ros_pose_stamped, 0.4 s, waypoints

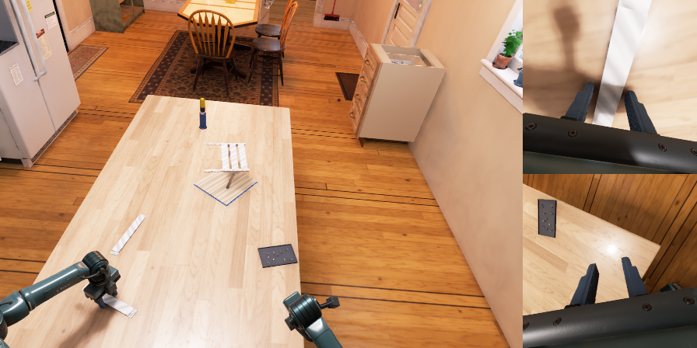R 507 -245 240, 41 0 -91, -59 -76 -27, 35. L 477 405 13, 0 0 -100, 99 -15 0, 47. Base. Camera -19 -201 1180, 75 17 -64, 29 -95 9
right_pose: {position: {x: 0.5065, y: -0.2453, z: 0.2396}, orientation: {x: -0.918, y: 0.335, z: -0.198, w: 0.072}}
right_gripper: {position: 0.0350}
left_pose: {position: {x: 0.4767, y: 0.4052, z: 0.0134}, orientation: {x: 0.758, y: 0.653, z: -0.002, w: 0.000}}
left_gripper: {position: 0.0465}
base: {forward: 0.0000, left: 0.0000, turn_left: 0.000}

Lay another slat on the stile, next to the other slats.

right_pose: {position: {x: 0.5066, y: -0.2452, z: 0.2393}, orientation: {x: -0.918, y: 0.335, z: -0.198, w: 0.072}}
left_pose: {position: {x: 0.4769, y: 0.4054, z: 0.0133}, orientation: {x: 0.761, y: 0.649, z: -0.002, w: 0.000}}
left_gripper: {position: 0.0205}
base: {forward: -0.0001, left: 0.0002, turn_left: 0.000}
